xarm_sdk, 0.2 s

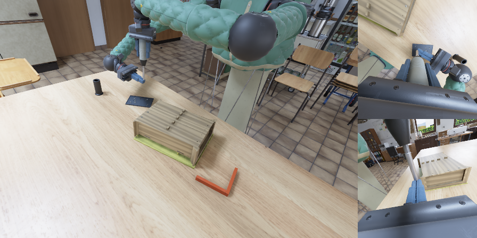R 676 -78 165, -46 87 -19, 88 47 0, 1. L 670 -68 307, 1 1 -100, 67 -75 0, 37. Base. Camera 1028 725 621, -48 -61 -63, -83 55 9
right.set_servo_cartesian([676.2, -77.9, 165.4, 179.9, -79.0, 118.3])
right.set_gripper_position(6)
left.set_servo_cartesian([670.5, -68.4, 306.7, 179.9, -0.8, 41.7])
left.set_gripper_position(285)
base.move(0.0, 0.0, 0.0)

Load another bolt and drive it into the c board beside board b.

right.set_servo_cartesian([675.6, -78.7, 165.4, 179.8, -79.0, 118.5])
right.set_gripper_position(1)
left.set_servo_cartesian([669.8, -69.5, 307.6, 179.5, -1.0, 33.0])
left.set_gripper_position(208)
